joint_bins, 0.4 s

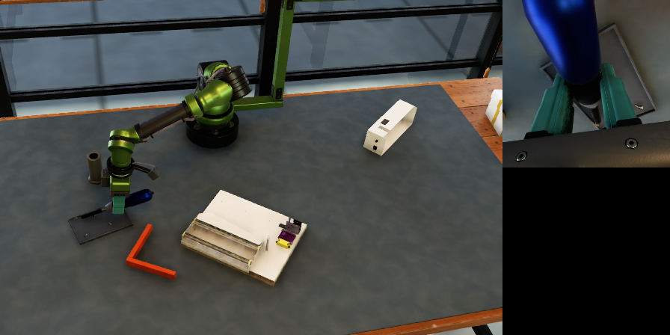R joints -4 58 -69 100 38 72 -9, 325 -317 50, -1 -12 -99, 100 -6 0, 29. Camera 1477 -307 1243, -70 21 -68, 23 97 7

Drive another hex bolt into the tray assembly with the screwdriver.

137 131 132 122 127 129 125 53
